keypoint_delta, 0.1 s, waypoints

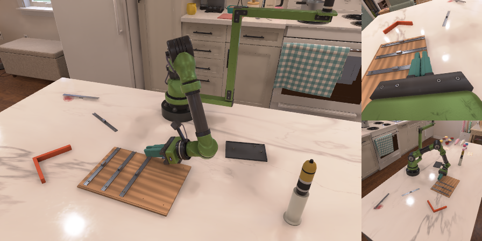R -114 587 715, -88 33 34, 36 1 93, 6. Camera 632, 0 54 84, 100 1 0

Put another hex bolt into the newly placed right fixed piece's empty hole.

R500501500502500506498500494
